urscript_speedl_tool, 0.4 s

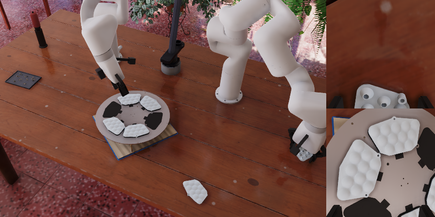R -180 864 994, 33 93 -16, 46 -30 -83, 80. L 539 994 764, 0 100 0, -64 0 77, 78. Camera 1015, 0 70 71, 100 0 0

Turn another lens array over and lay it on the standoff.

speedl(in_tool([0.000, 0.000, 0.000, 0.00, 0.00, 0.00]), a=5) # right
rq_move(27) # right
speedl(in_tool([0.001, -0.001, 0.006, 0.00, 0.00, 0.00]), a=5) # left
rq_move(145) # left
